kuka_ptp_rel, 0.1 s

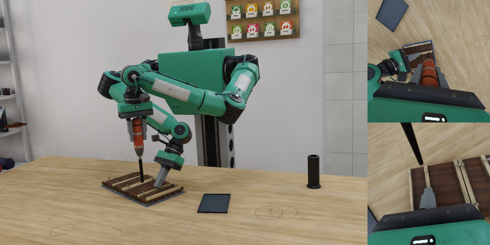R joints 91 -4 -120 83 -121 79 124, 628 65 40, 56 -26 -79, -41 -91 1, 0. L joints 73 8 -52 70 60 -115 94, 693 41 231, 0 0 -100, 70 -71 0, 34. Torso joints 596. Base. Camera 1798 759 528, -88 -43 -19, -42 90 -8

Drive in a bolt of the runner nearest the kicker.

L: GRIP(0.2)
